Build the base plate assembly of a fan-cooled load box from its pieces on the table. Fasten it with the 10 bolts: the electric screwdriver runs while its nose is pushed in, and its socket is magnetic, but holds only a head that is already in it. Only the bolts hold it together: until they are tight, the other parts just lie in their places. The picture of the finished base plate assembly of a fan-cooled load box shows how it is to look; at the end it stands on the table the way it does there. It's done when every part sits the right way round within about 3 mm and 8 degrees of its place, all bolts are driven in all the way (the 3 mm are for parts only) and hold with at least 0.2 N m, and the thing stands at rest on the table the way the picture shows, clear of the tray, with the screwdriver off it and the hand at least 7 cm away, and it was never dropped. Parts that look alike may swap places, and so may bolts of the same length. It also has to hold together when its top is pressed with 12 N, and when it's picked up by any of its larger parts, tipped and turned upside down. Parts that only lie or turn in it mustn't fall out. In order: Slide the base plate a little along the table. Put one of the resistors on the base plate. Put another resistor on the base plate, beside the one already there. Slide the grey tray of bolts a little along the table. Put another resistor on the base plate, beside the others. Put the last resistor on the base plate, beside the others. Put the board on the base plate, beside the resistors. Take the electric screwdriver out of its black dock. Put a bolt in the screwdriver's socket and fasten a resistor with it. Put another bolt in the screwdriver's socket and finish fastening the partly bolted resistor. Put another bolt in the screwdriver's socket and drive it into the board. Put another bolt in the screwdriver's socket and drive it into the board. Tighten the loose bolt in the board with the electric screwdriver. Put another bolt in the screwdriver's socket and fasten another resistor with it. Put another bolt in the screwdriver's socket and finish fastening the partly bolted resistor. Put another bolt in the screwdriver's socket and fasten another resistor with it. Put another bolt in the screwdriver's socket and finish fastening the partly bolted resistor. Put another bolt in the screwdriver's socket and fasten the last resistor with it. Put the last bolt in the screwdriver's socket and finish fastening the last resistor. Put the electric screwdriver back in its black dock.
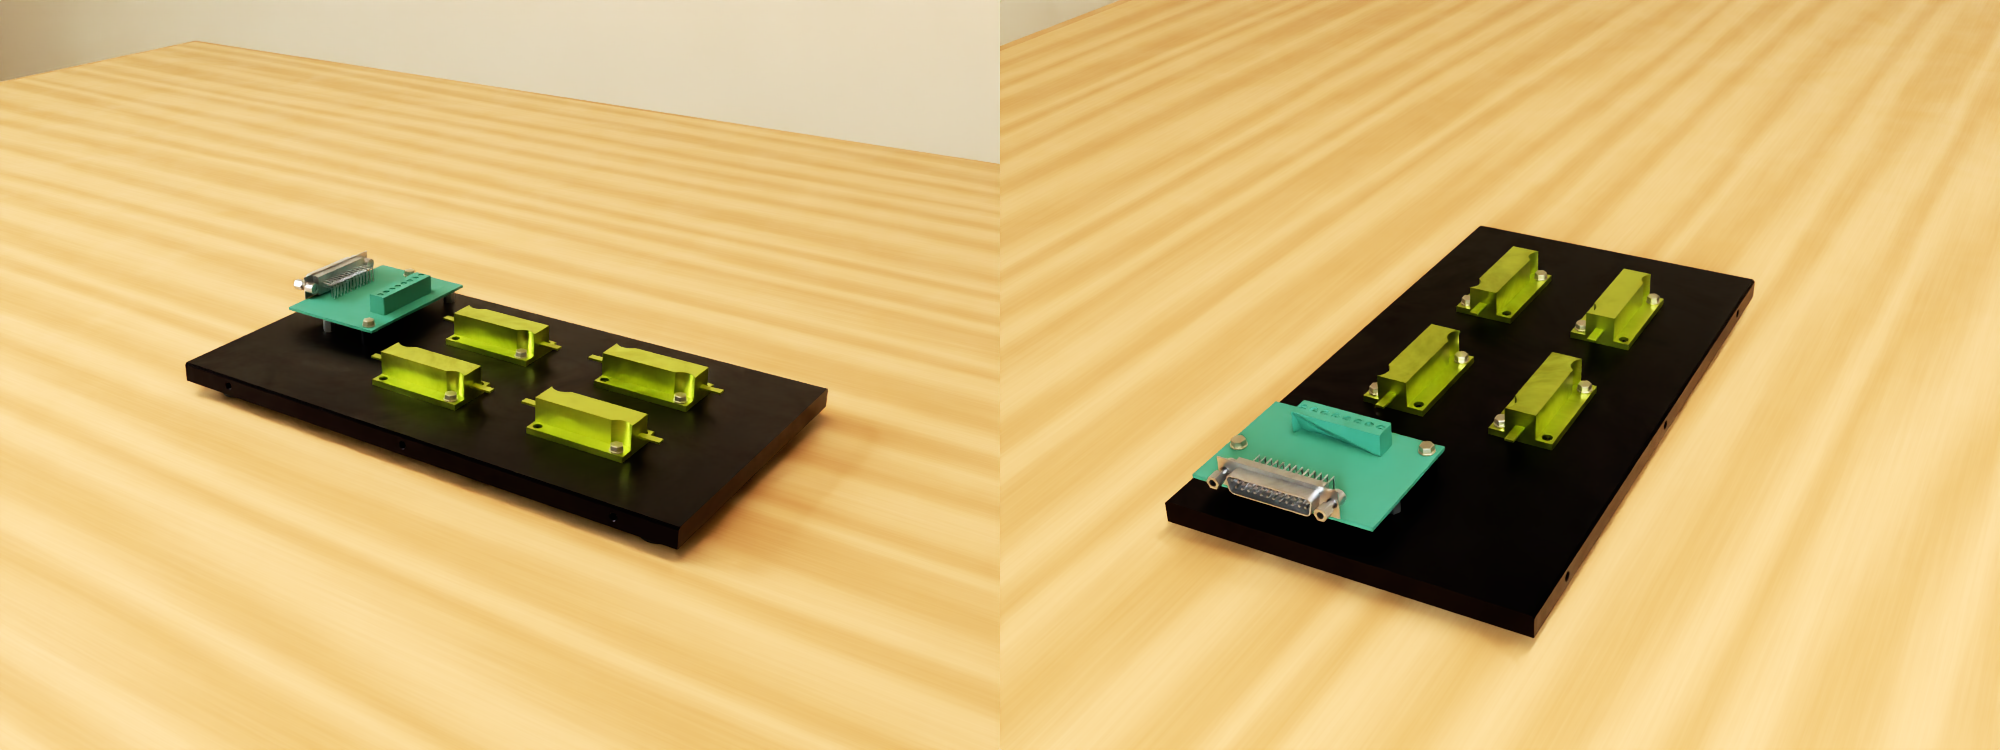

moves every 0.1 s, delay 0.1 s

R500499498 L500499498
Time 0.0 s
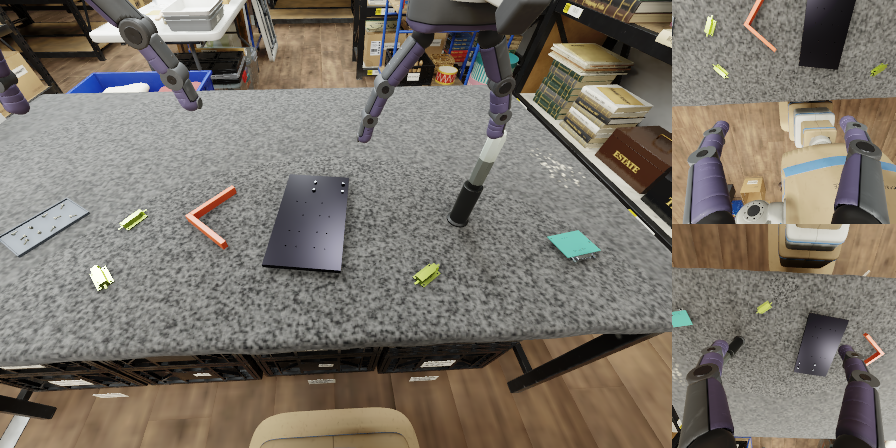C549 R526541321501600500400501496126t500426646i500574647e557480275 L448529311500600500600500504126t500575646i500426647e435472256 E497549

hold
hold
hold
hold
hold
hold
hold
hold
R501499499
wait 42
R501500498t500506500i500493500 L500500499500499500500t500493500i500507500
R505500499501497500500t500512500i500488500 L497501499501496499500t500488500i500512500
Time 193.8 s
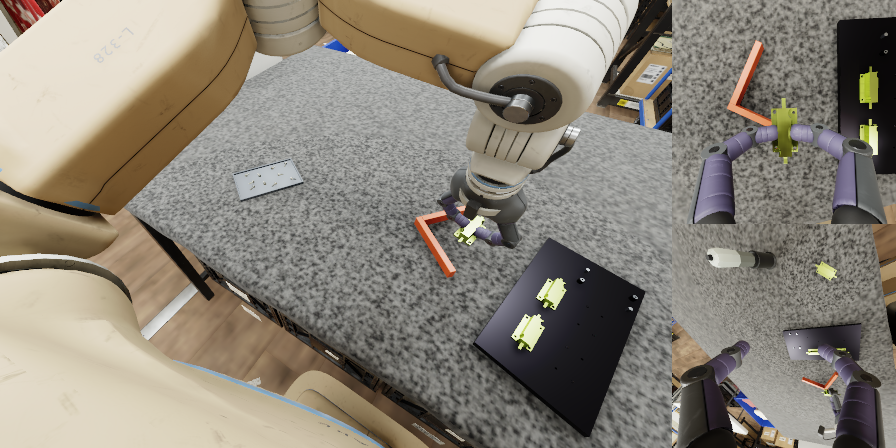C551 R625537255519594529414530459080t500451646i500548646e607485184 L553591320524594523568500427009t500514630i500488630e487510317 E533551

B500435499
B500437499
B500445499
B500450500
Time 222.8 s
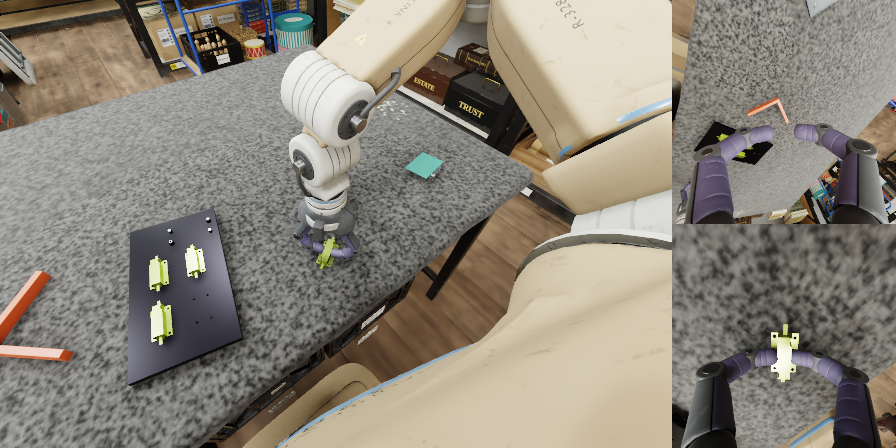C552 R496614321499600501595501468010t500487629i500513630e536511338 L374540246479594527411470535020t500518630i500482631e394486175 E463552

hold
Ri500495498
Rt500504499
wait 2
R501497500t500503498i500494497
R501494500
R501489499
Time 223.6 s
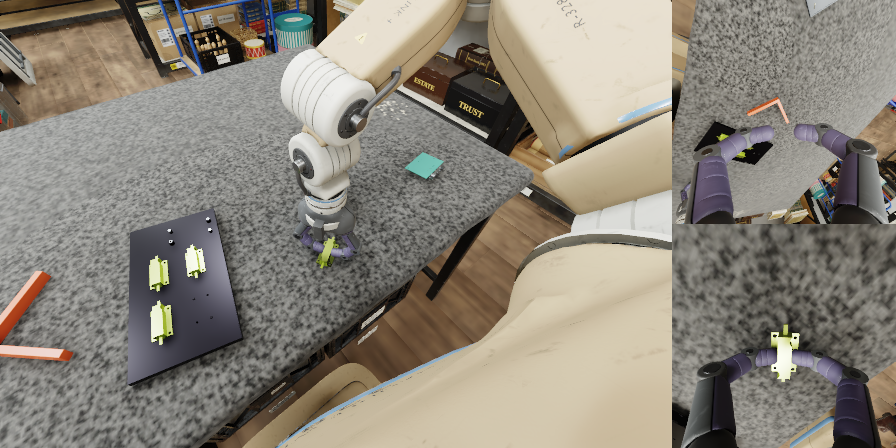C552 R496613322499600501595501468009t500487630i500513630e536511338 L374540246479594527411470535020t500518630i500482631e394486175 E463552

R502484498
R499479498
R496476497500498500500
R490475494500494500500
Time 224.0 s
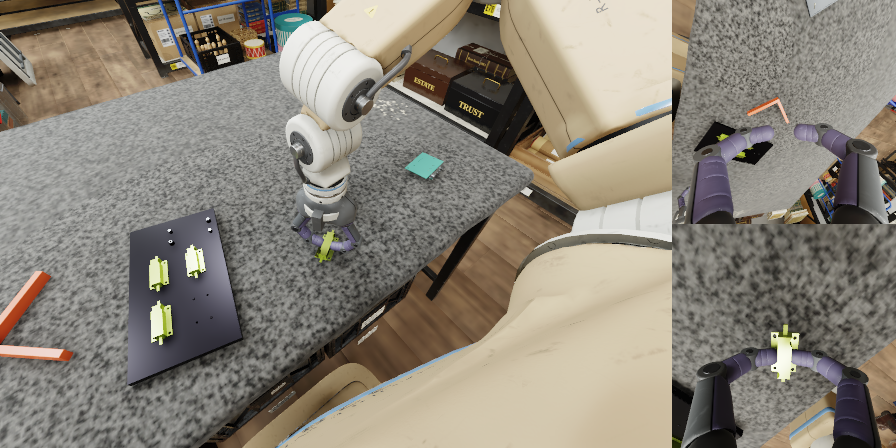C552 R496606321499600501595501468009t500487630i500513630e538507337 L374540246479594527411470535020t500518630i500482631e394486175 E463552

R483475490500491499500
R475479487500487499500
R468483484500483500500
R462487480500479500500e467492479
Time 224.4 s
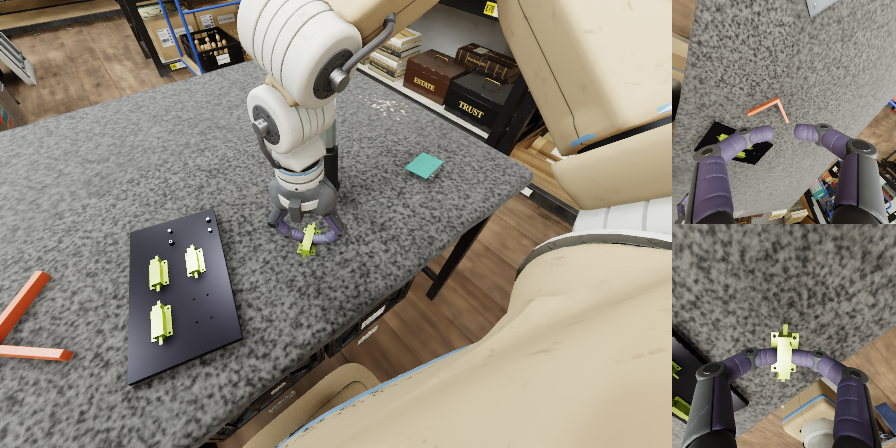C552 R487597317500600501599501483009t500487630i500513630e534501332 L374540246479594527411470535020t500518630i500482631e394486175 E463552

R457490477499476500500
R456491477499477501500
R458491478500478501500
R464492481500480501500
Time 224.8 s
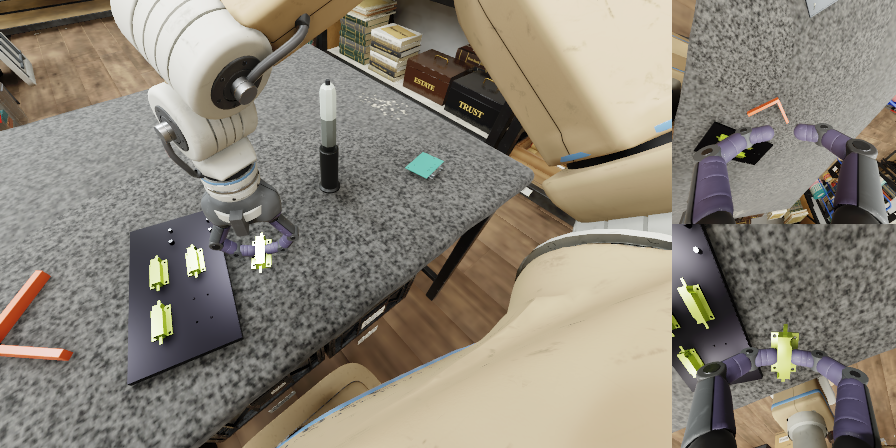C552 R469593308500600500599500516009t500487630i500513630e519498323 L374540246479594527411470535020t500518630i500482631e394486175 E463552

R471493484500484501500
R480494488500489501500
R488495492500493501500
R494497496500496501500
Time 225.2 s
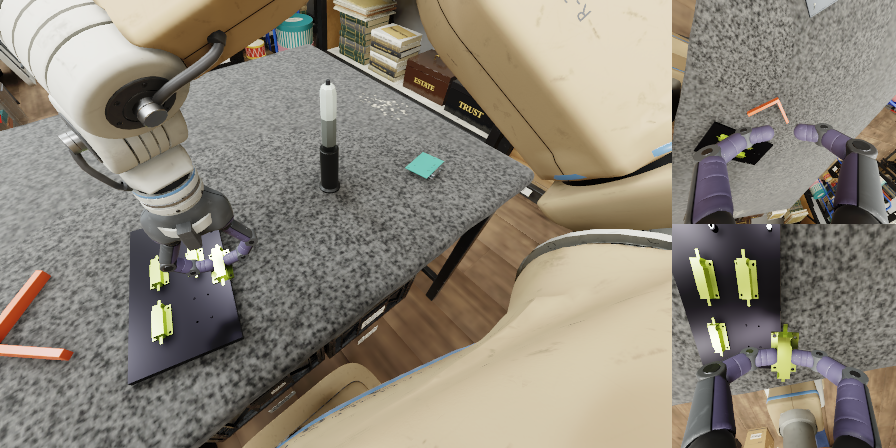C552 R457590302500600500593500537009t500487630i500513630e509498313 L374540246479594527411470535020t500518630i500482631e394486176 E463552

hold
hold
hold
hold
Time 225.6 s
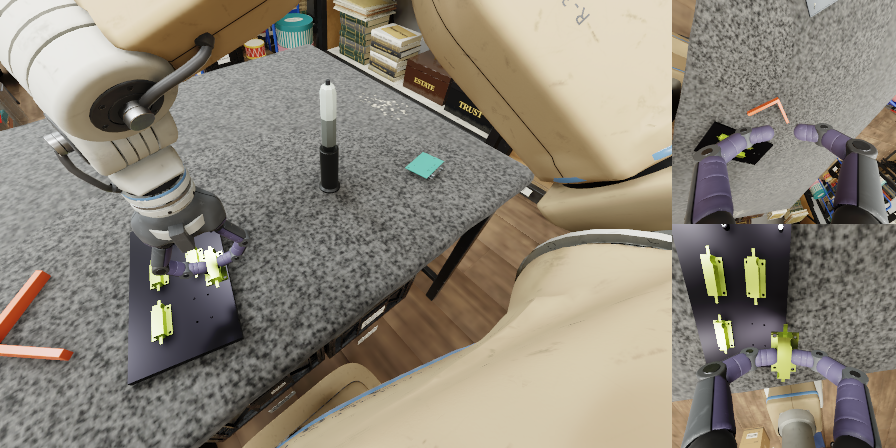C552 R456590301499600500592501539009t500487630i500513630e508498311 L374540246479594527411470535020t500518630i500482631e394486176 E463552

B500502500
B499510500
B499522501
B498531502
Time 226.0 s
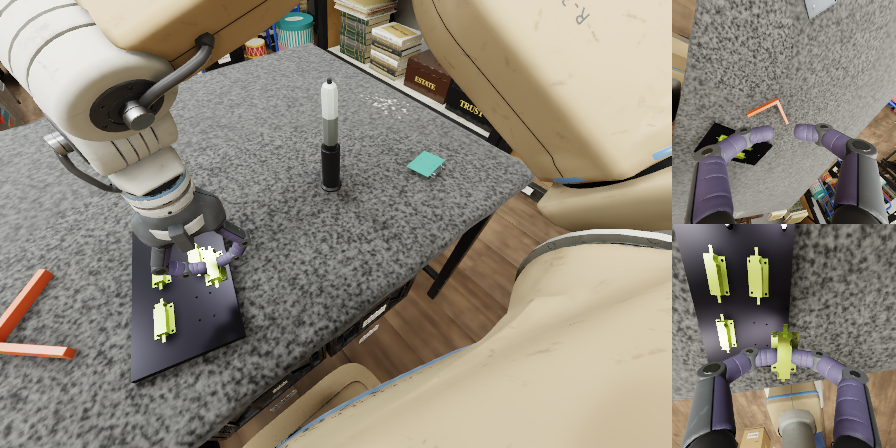C552 R456590301499600500592501539009t500487630i500513630e508498311 L374539246479594527411470535020t500518630i500482631e394486175 E463552

B498529502
B499518501
hold
hold
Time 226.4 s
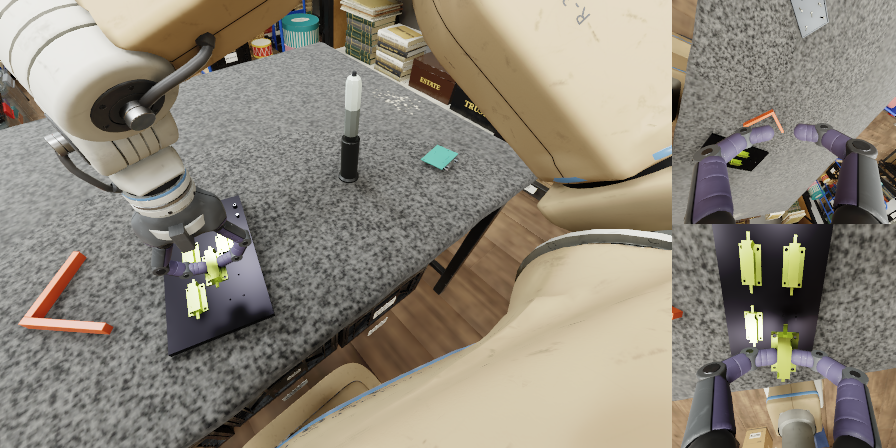C552 R457590302499600500592500539009t500487630i500513630e509498313 L374540247480594528411471535020t500518630i500482631e396486177 E463552

hold
hold
hold
hold
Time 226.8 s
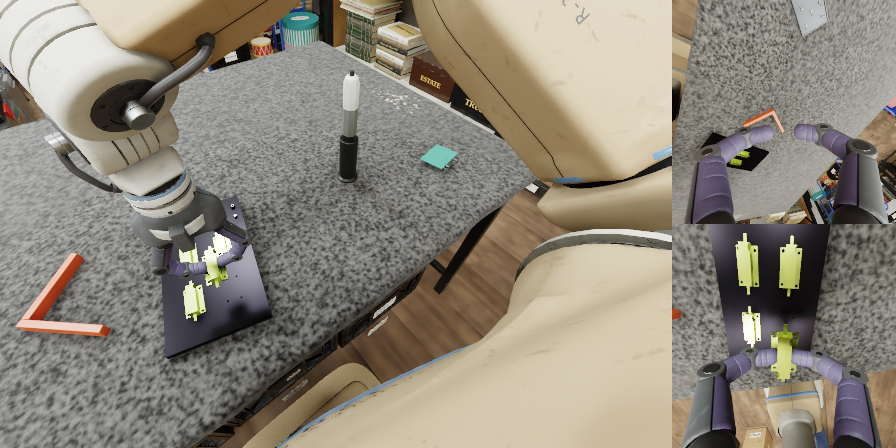C552 R456590301499600500592501539009t500487630i500513630e508498312 L374540246479594527411470535020t500518630i500482631e394486176 E463552

hold
hold
hold
hold
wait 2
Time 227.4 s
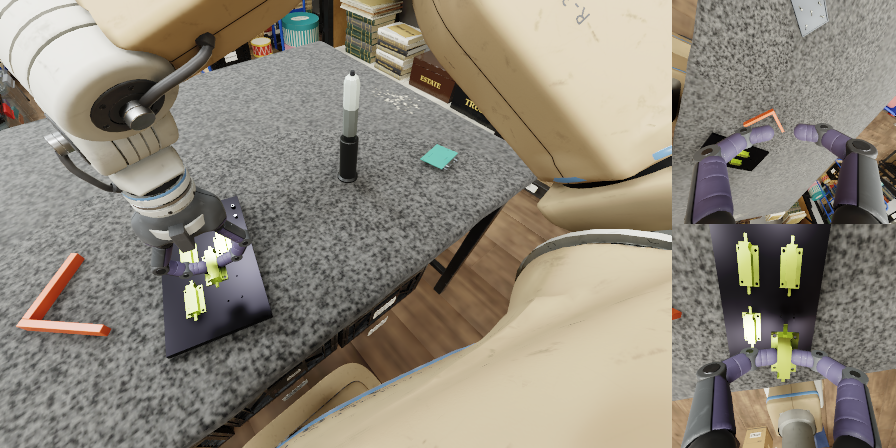C552 R456590301499600500592501539009t500487630i500513630e508498312 L374540246479594527411470535020t500518630i500482631e394486176 E463552

R502500500
R502503501
R502507501
R502512501
R502516501
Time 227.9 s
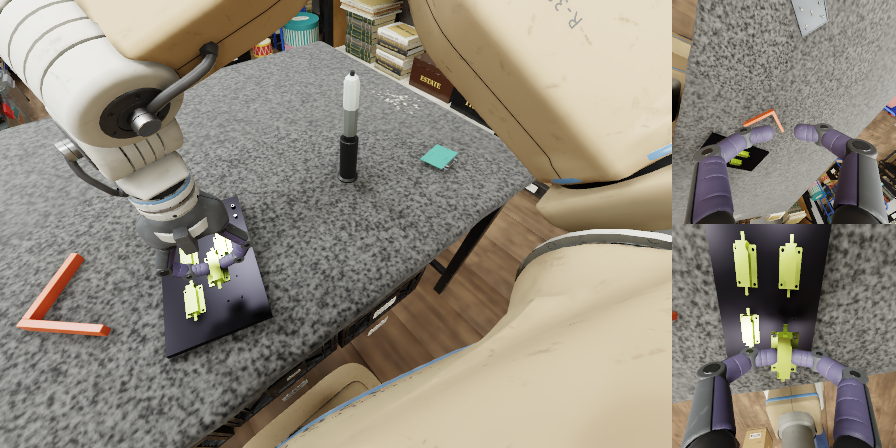C552 R456593302499600500592501539009t500487630i500513630e508499312 L374540246479594527411470535020t500518630i500482631e394486176 E463552

R502520501
R502521501
R501518500
R501514500
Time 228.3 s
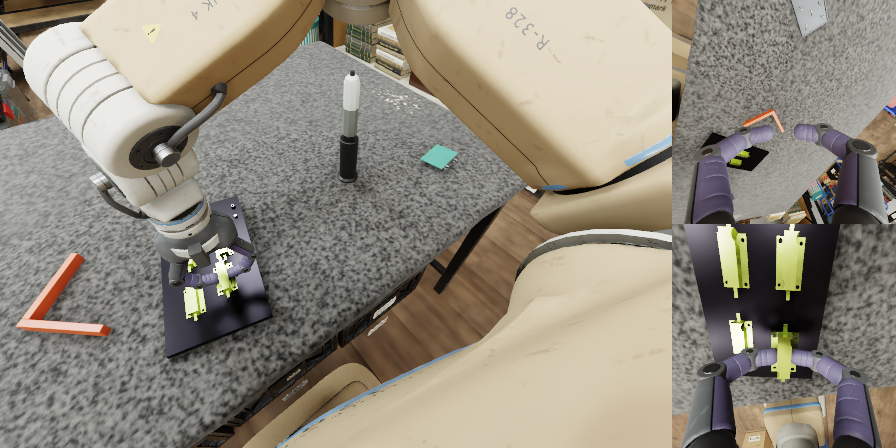C552 R456602302499600500592501539009t500487630i500513630e505505314 L374540246479594527411470535020t500518630i500482631e394486175 E463552

R502508500
R502505500
hold
hold
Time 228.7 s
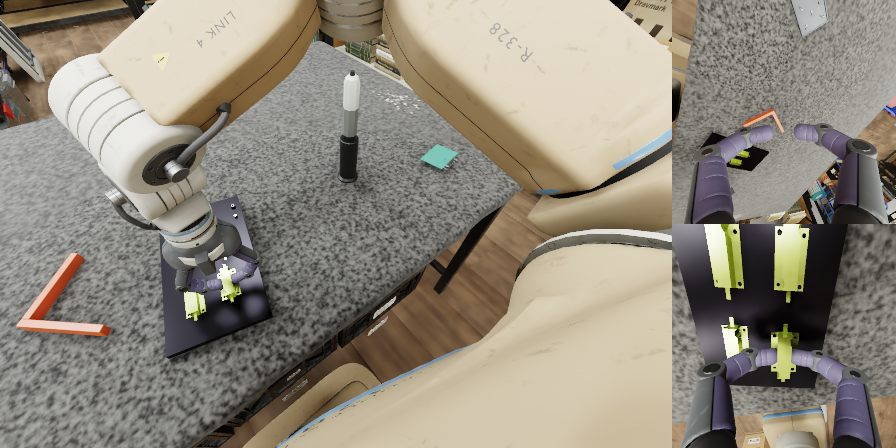C552 R457606302499600500592501539009t500487630i500513630e504508315 L374540246479594527411470535020t500518630i500482631e394486175 E463552

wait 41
R501500500
R502501500500501500500
R502502500
R502503500500501500500
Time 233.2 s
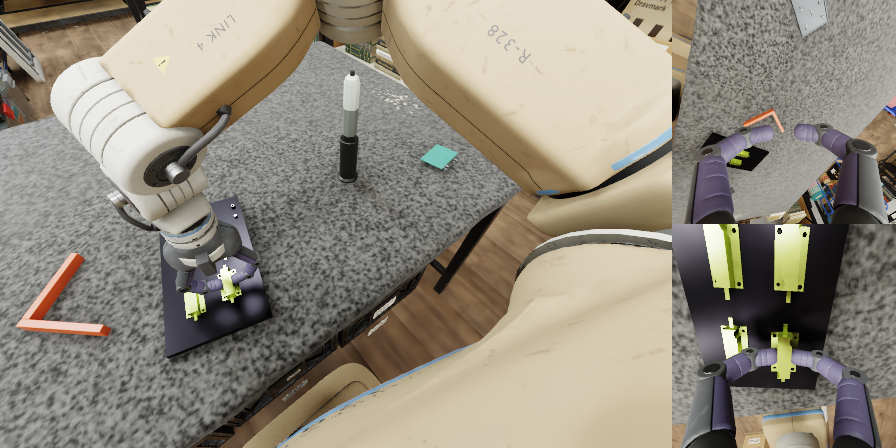C552 R457606302499600500592501539009t500487630i500513630e504508315 L374540246479594527411470535020t500518630i500482631e394486175 E463552

R501504500
R501503501
R502501500
hold
